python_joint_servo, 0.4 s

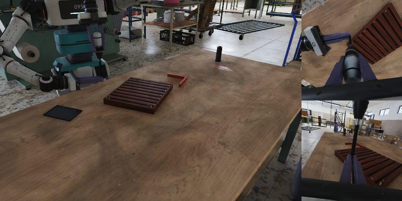R joints 40 42 -68 84 -28 50 -107, 440 -10 99, 0 99 -11, 100 0 0, 4. L joints 105 15 -88 106 -95 92 -89, 445 1 261, 35 0 -94, 0 100 0, 37. Torso joints 344. Base. Camera 1524 -322 559, -77 44 -47, 49 87 0
right.servo_j([0.696, 0.731, -1.183, 1.460, -0.492, 0.876, -1.874])
right.gripper.move(0.004)
left.servo_j([1.839, 0.258, -1.537, 1.848, -1.650, 1.602, -1.553])
left.gripper.move(0.037)
torso.move(0.344)
base.move(0.000, 0.000, 0.000)

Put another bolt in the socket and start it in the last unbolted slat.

right.servo_j([0.694, 0.731, -1.181, 1.460, -0.489, 0.878, -1.877])
right.gripper.move(0.022)
left.servo_j([1.838, 0.259, -1.537, 1.848, -1.649, 1.601, -1.554])
left.gripper.move(0.000)
